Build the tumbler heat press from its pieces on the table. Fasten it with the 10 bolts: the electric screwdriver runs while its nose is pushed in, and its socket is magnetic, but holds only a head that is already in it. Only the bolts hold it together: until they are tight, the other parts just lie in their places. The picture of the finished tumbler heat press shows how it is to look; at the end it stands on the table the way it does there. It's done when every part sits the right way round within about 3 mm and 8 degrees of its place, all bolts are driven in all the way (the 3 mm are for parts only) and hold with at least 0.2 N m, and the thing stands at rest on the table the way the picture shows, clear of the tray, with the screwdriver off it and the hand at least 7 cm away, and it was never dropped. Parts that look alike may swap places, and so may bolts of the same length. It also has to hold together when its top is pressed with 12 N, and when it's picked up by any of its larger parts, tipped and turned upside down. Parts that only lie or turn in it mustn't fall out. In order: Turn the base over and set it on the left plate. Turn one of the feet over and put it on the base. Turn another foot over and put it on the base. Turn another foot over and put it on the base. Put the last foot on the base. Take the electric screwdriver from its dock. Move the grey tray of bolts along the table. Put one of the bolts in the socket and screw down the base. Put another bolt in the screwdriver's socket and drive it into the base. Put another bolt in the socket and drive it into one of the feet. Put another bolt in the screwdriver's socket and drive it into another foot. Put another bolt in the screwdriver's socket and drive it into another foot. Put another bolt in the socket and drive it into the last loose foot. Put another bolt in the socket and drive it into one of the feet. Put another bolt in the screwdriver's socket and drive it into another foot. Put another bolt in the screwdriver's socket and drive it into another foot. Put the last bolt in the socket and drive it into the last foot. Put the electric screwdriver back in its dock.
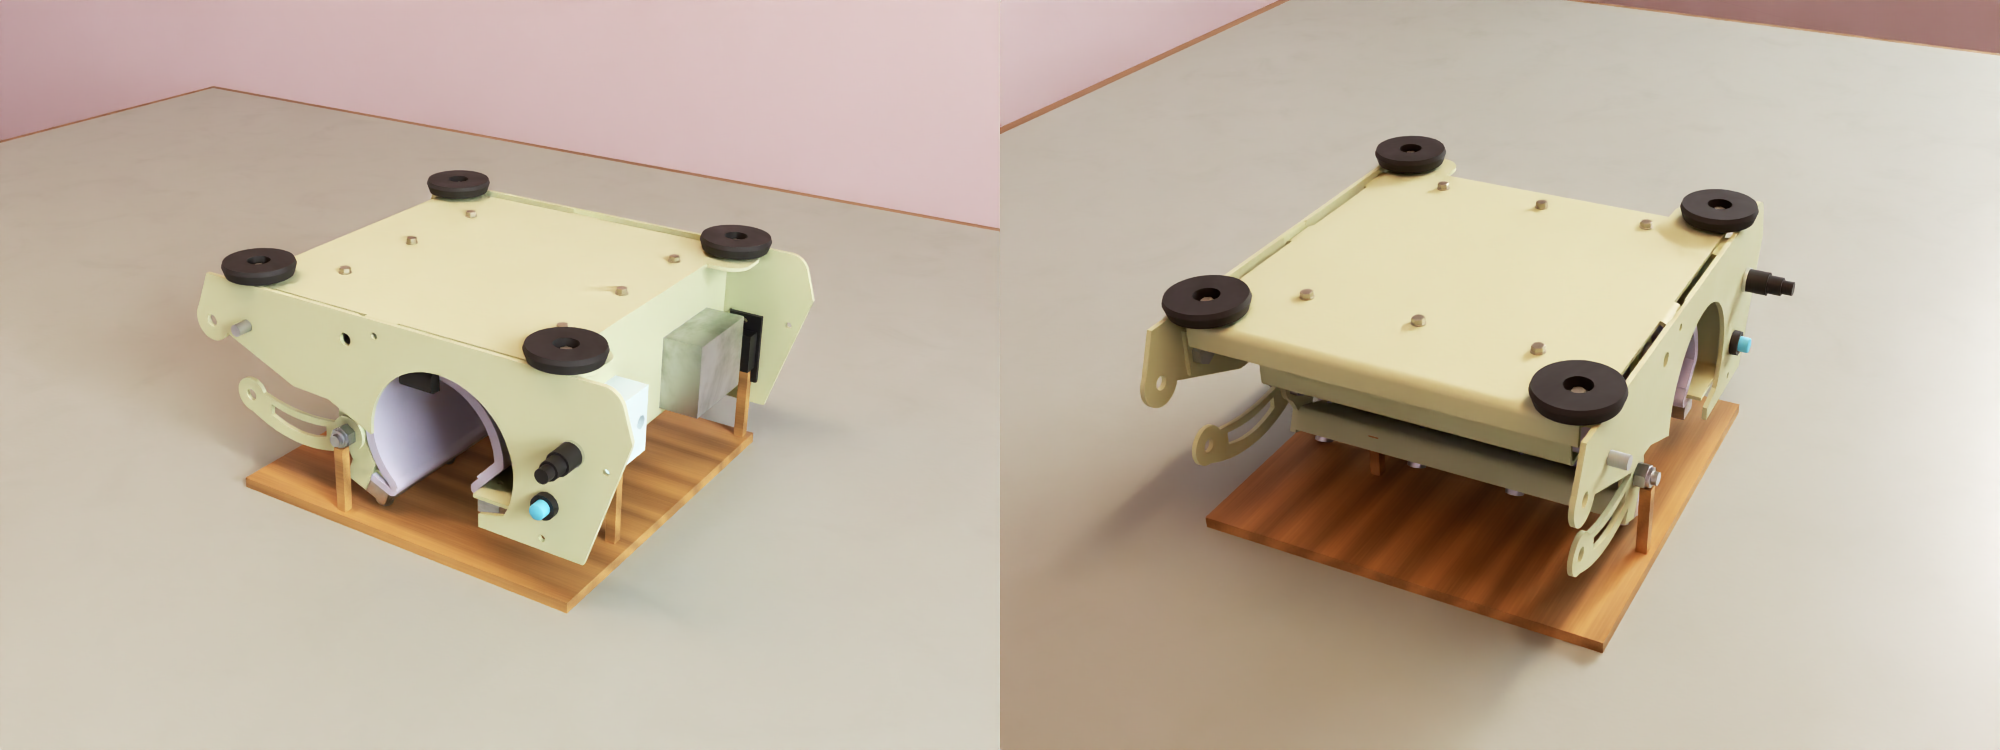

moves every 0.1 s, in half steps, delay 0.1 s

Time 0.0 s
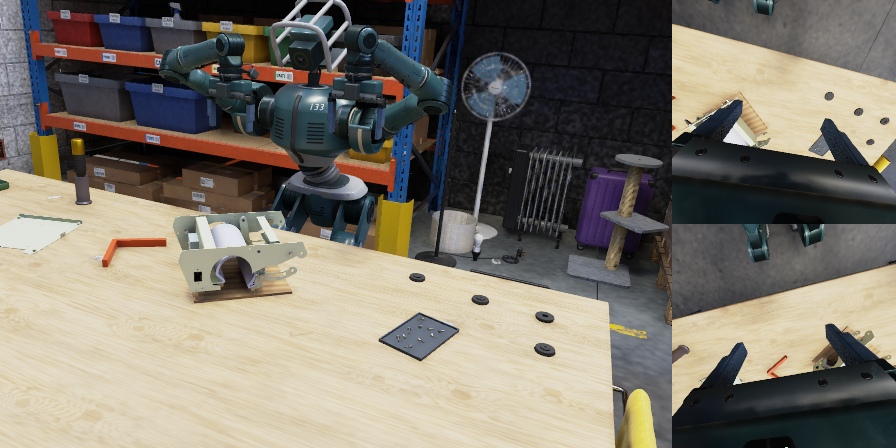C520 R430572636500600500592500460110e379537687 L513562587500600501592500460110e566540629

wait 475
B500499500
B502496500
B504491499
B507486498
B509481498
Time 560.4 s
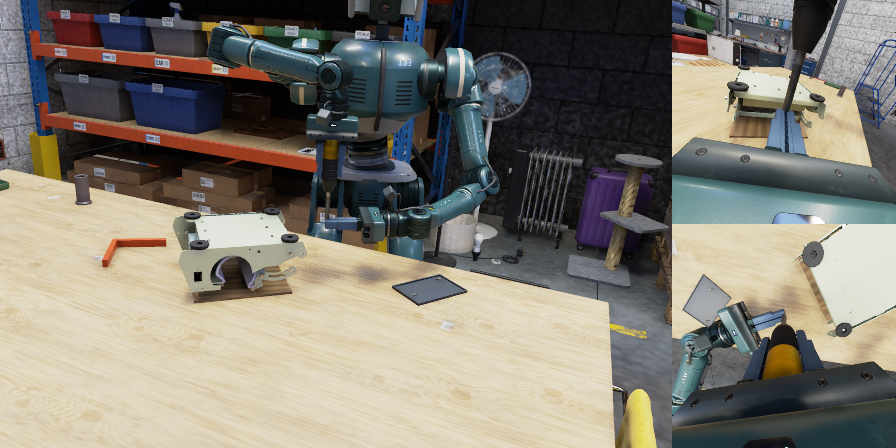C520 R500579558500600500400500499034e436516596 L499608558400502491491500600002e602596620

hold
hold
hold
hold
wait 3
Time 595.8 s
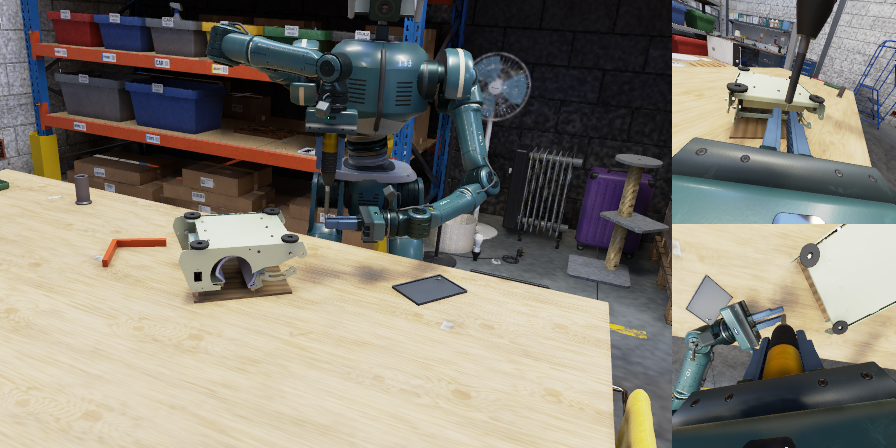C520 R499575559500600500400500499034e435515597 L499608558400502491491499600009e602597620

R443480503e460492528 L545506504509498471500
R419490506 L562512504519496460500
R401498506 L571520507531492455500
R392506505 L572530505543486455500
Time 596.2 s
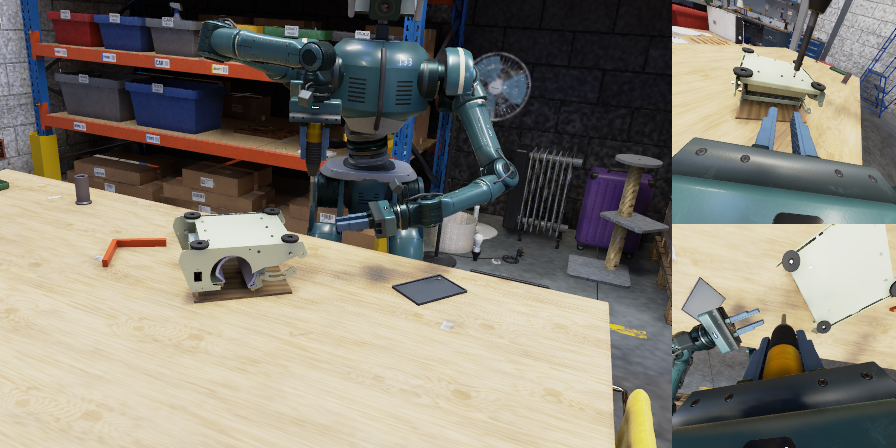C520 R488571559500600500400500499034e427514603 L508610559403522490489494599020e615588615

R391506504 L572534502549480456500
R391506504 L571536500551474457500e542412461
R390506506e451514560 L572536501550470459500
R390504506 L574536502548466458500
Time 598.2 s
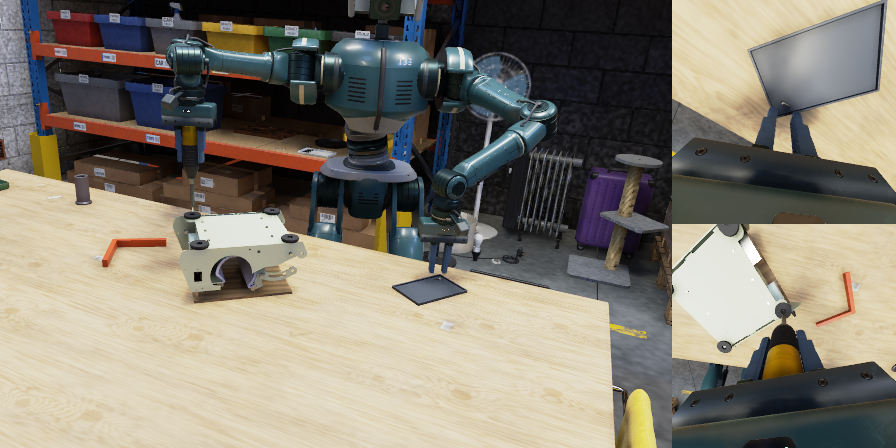C520 R421577562500600500400500499034e401525634 L568636561500600501400500496020e625548597

hold
hold
hold
hold
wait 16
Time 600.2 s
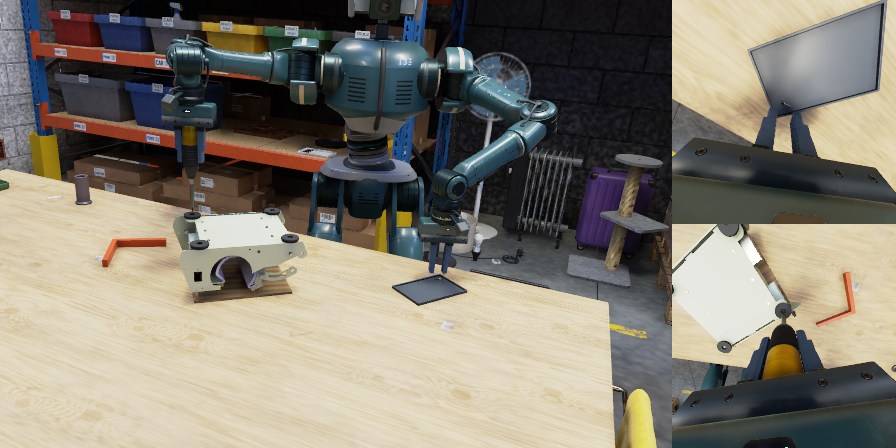C520 R421577562500600500400500499034e401525634 L568636561500600501400500496020e625548597

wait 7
L501500498
R502504496 L501502494500498500500
R501508494 L500506487
R501510494 L499512481500496500500
R502510496 L500514479
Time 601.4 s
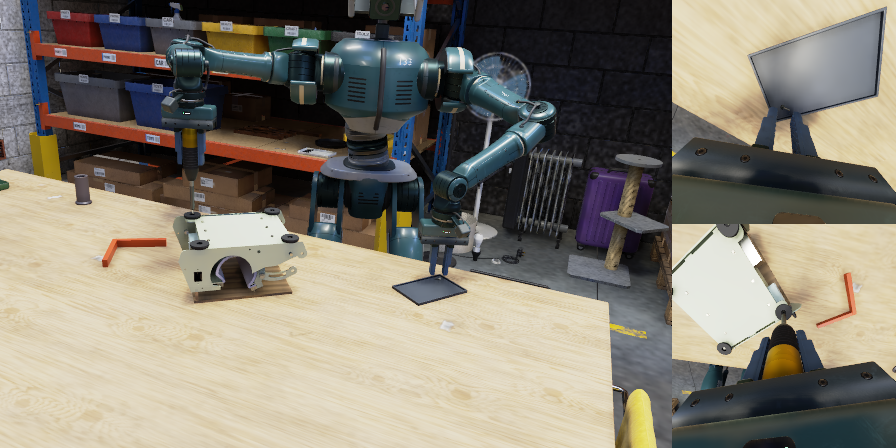C520 R421579561500600500400500499034e402526634 L569637558500600501400500494020e624549596

R501508498 L500514487
R501504498 L501514494
L499510497
R499504497 L498506499500500500480
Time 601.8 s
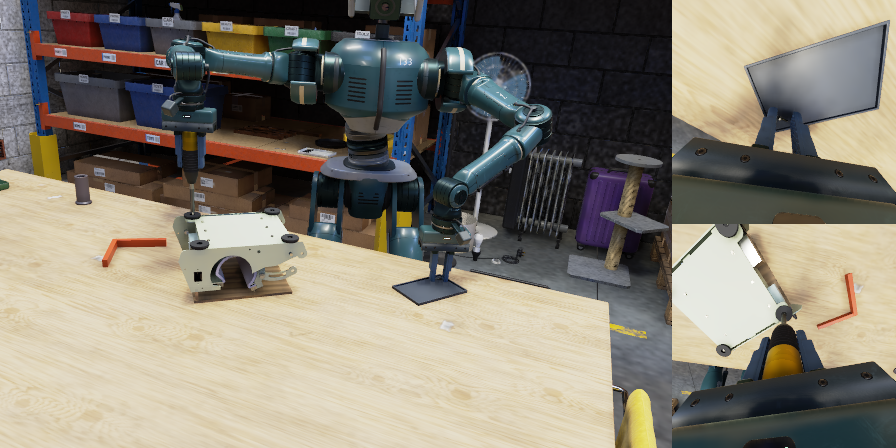C520 R421580561500600501400500499034e402526633 L569640557500600501400500494020e622551596

hold
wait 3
R498504499
R497504501
R497506501
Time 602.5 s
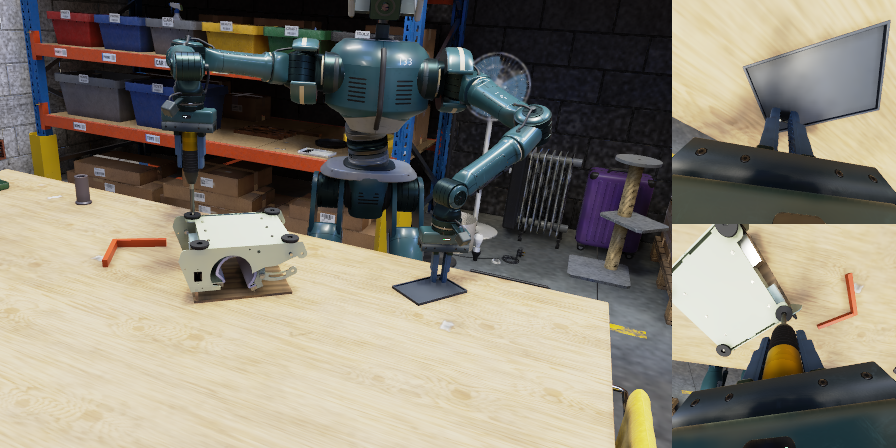C520 R421580561500600501400500499034e402526633 L569640556500600501400500494013e622551596

R498508499
R498510499 L500502500
R498510499 L501500498
R498510499 L503498495
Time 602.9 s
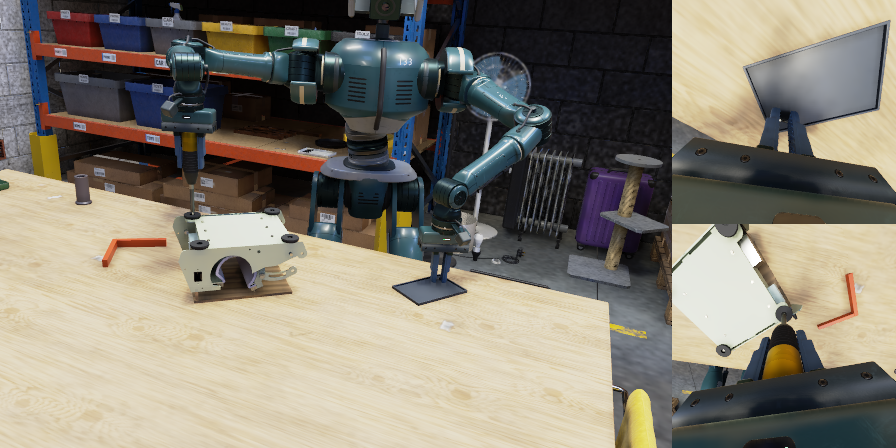C520 R421581561500600500400500499034e402526633 L569640556500600501400500494013e622551596

R497510496 L507496490
R496508498 L508496489
R498506499 L508498489
R499512502 L505502491
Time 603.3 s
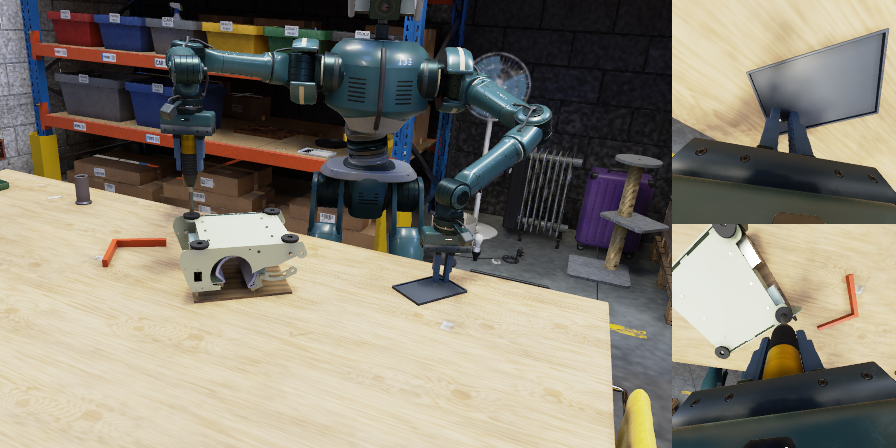C520 R421582560500600500400500499034e402526633 L570640555500600501400500494013e622551596

R499516502 L503502495500500500514
R499516502 L501502498500500500507
hold
hold
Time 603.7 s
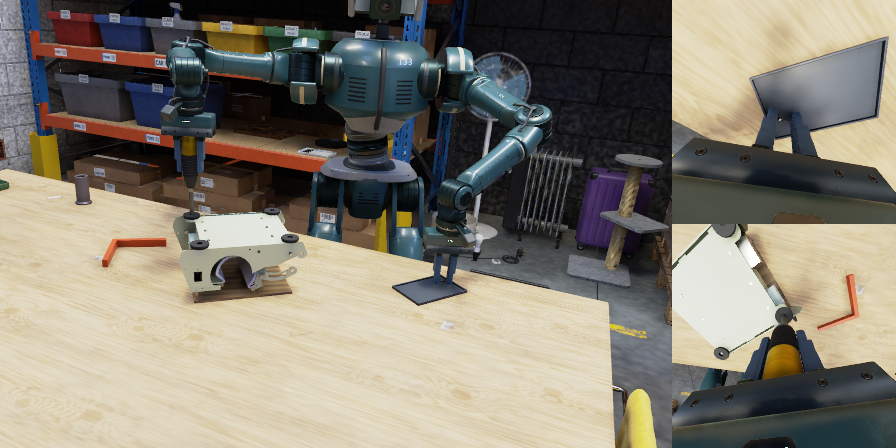C520 R421583561500600500400500499034e402527633 L571640554500600501400500493020e622551596

hold
hold
hold
hold
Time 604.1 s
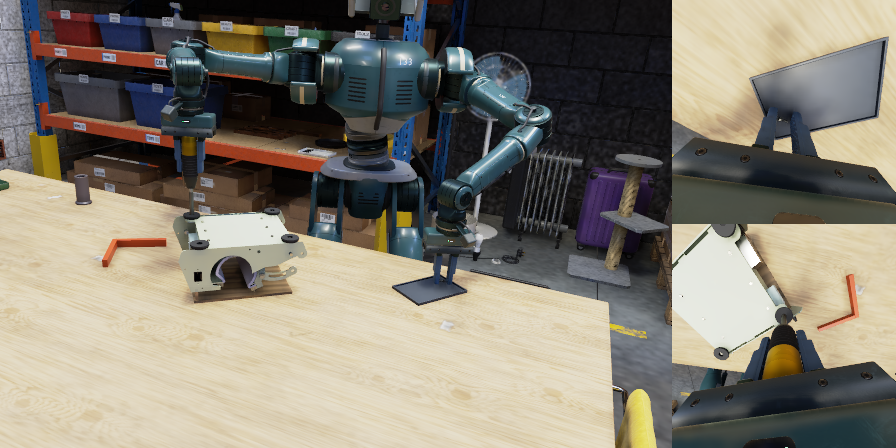C520 R421583561500600500400500499034e402527633 L571640554500600501400500493020e622551596

hold
R500510500 L500498500
L500496500500496500489
L500488500500486500500
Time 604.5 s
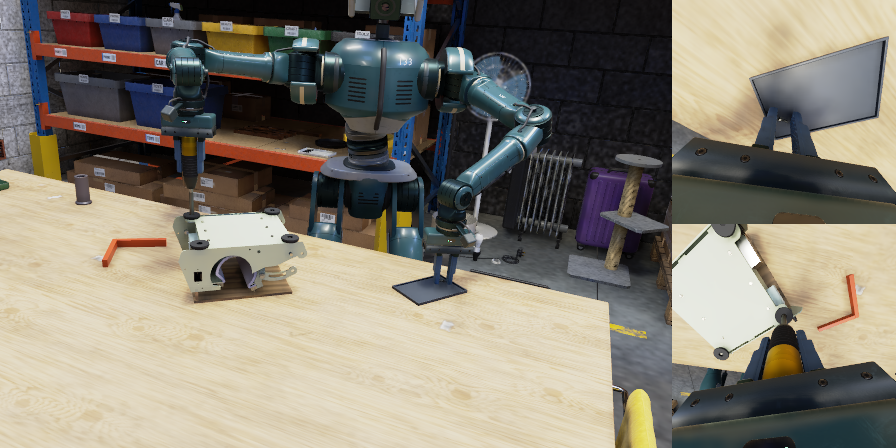C520 R421583561500600500400500499034e402527633 L571640554500600501400500494020e622551596

L499484502501474498500
R499510502 L496488503501454498500
R500512500 L495496502500438500500
L496498503500432500500
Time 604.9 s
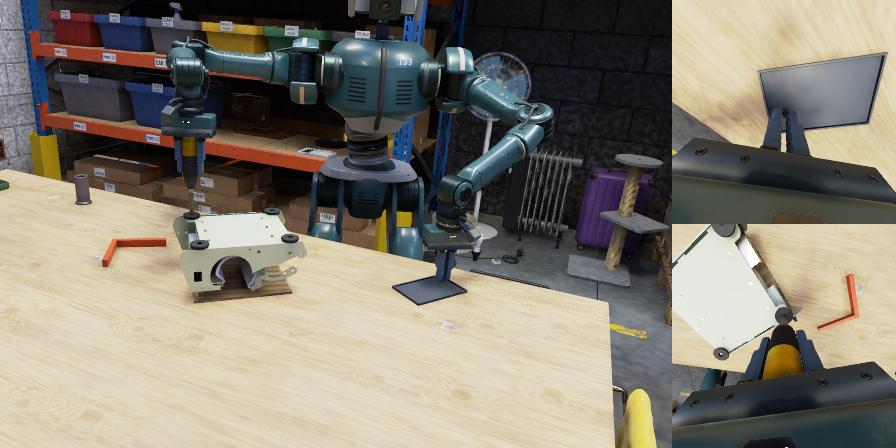C520 R421583561500600500400500499034e402527633 L570637554500600501403501474008e623550596

L495498504500430500500e501498498
Re499498502 L495498504500430500500
L495496504500430500500
L496498503500430500500
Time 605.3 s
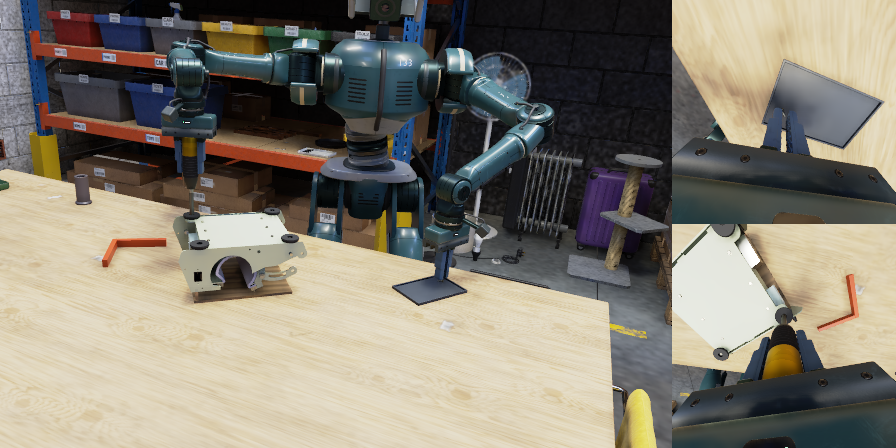C520 R421583561499600500400499499034e402527633 L570637555500600500428500430008e623550596

L498500504500432500500
L496498503500444500500
L496500503500462500500
L497502501500482500500
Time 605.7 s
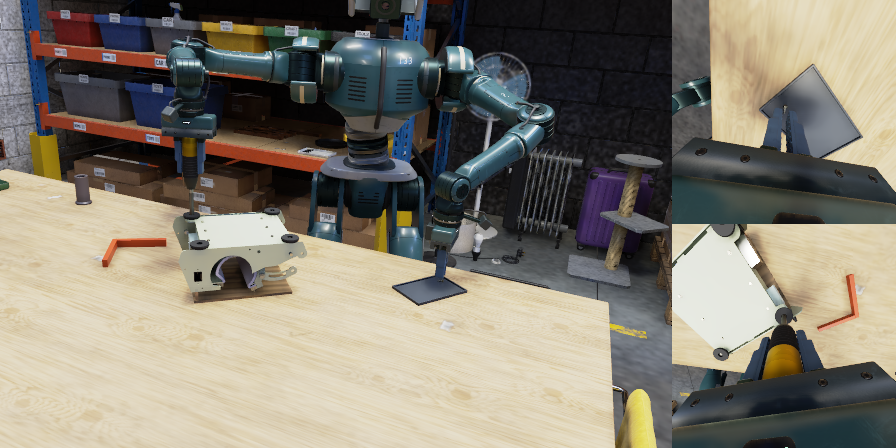C520 R421583561500600500400500499034e402526633 L569636556500600500471500404008e624550597

hold
L500500500
R499510502
hold
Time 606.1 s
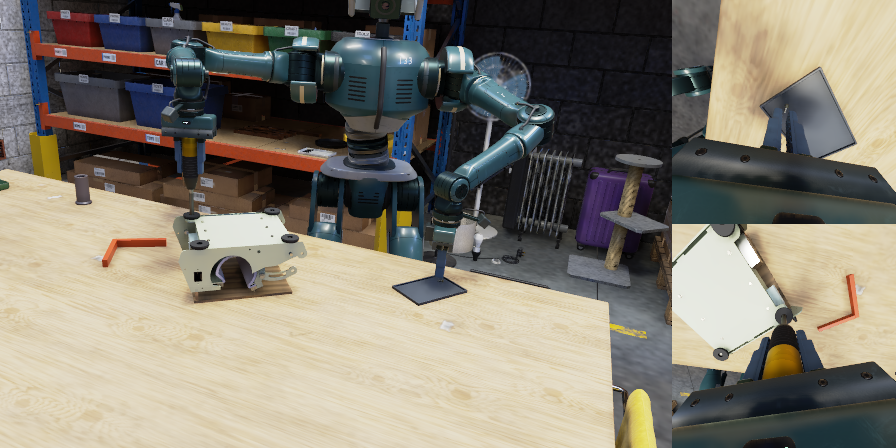C520 R421583561500600500400500499034e402526633 L569636556500600500476500403008e624551597

hold
hold
hold
hold
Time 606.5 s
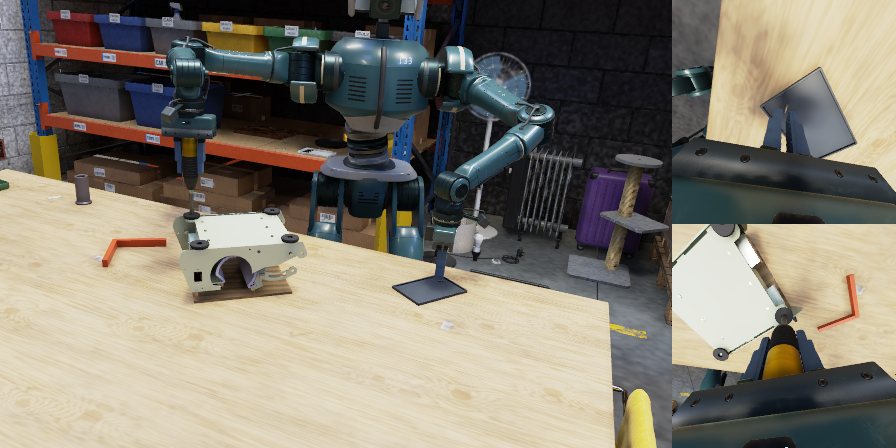C520 R421583561500600500400500499034e402526633 L569636556500600500475500403008e624550597

hold
hold
R500510500
hold
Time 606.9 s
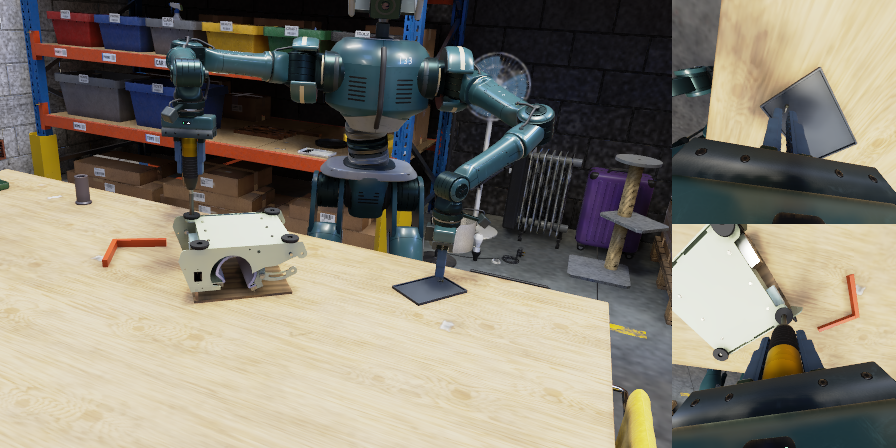C520 R421583561500600500400500499034e402526633 L569636556500600500475500403008e624550597

hold
hold
hold
hold
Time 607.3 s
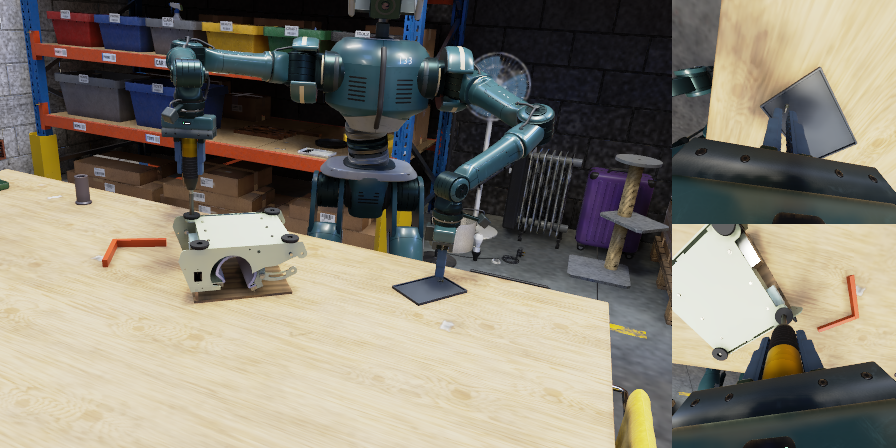C520 R421584561500600500400500499034e402526633 L569636556500600500475500403008e624550597

hold
hold
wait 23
L496506498
L495512497500498500500
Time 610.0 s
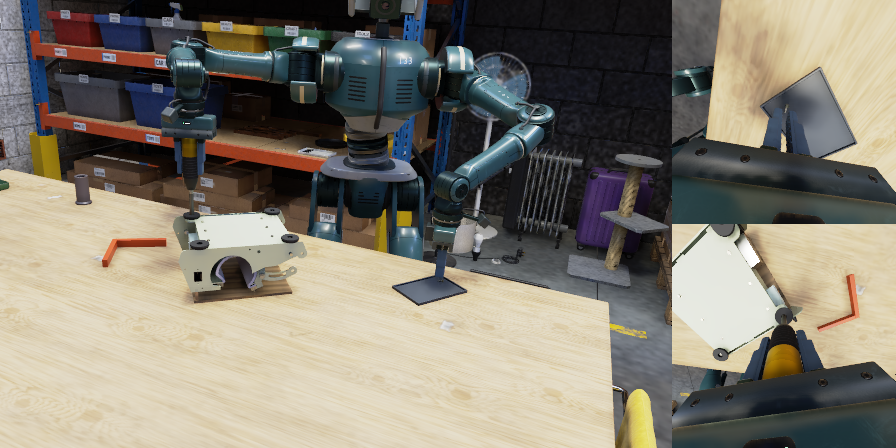C520 R421584561500600500400500499034e402526633 L569636556500600500475500403008e624550597

L495516497
L496516498500498500500
L497514501
L500510500
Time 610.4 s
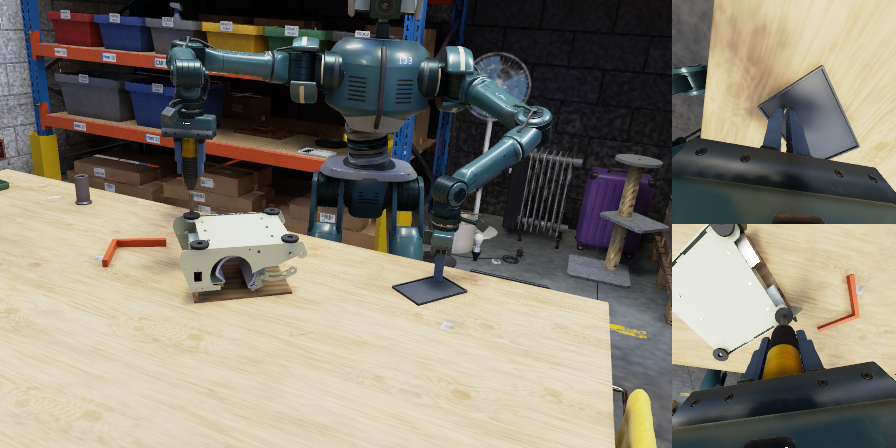C520 R421584561500600500400500499034e402526633 L568639556500600500477500403008e622552596

L500506500
hold
L498502499501500498492
hold
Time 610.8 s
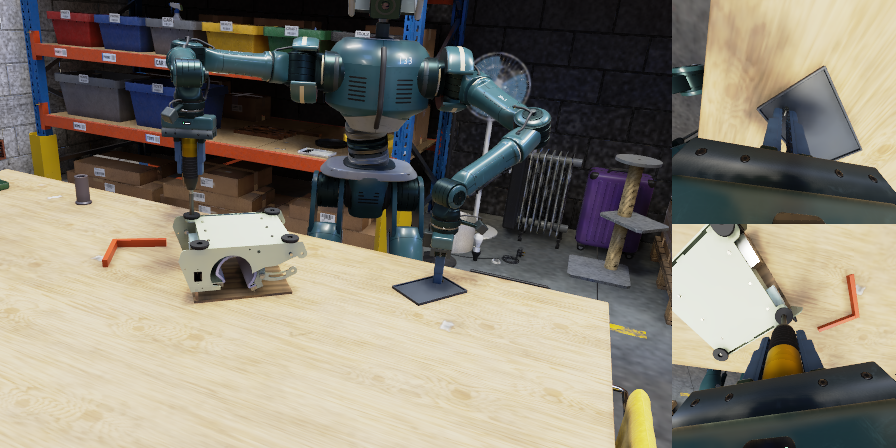C520 R421584561500600500400500499034e402526633 L568640556500600500477500403008e622553596

hold
hold
hold
hold
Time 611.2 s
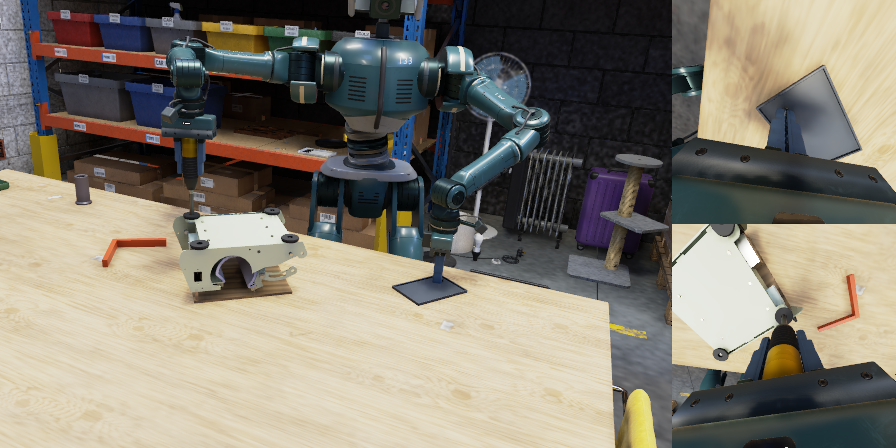C520 R421584561500600500400500499034e402526633 L568640556501600500477500403002e621553596

hold
L500502500502500501500
L500500500
L500490500
L500480500
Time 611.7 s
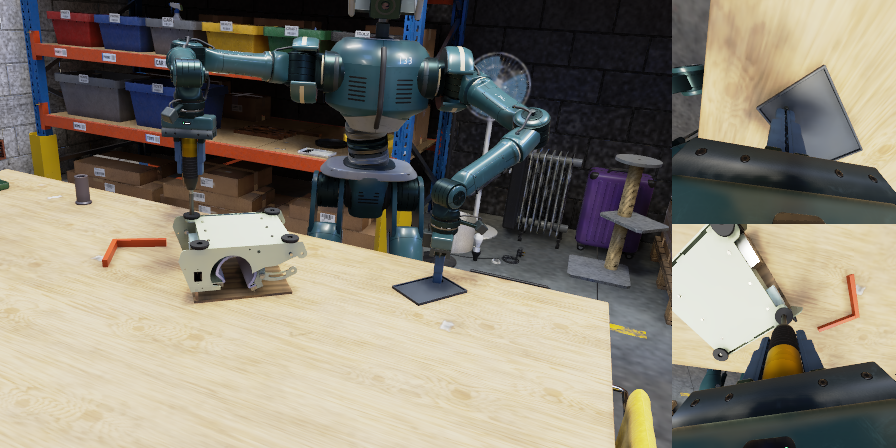C520 R421584561500600500400500499034e402526633 L568640556500600501477501403002e622553596

L498476499
L498478499
hold
L499496497
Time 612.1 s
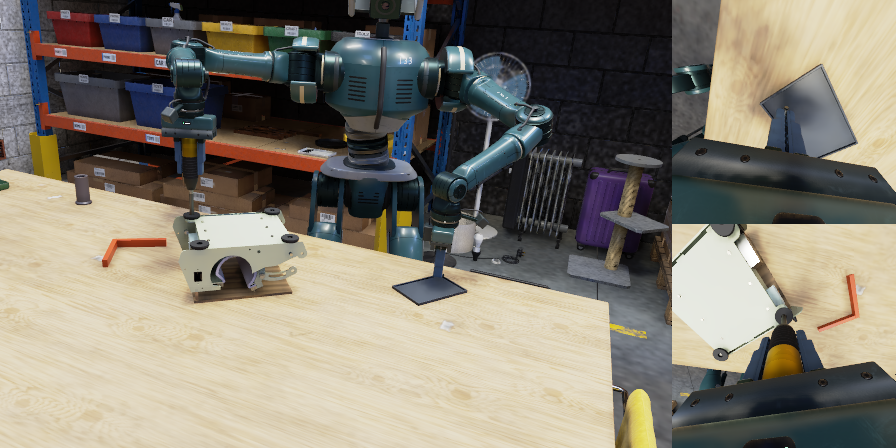C520 R421584561500600500400500499034e402526633 L568635556500600501477501403002e623550596

hold
hold
L500500500
hold
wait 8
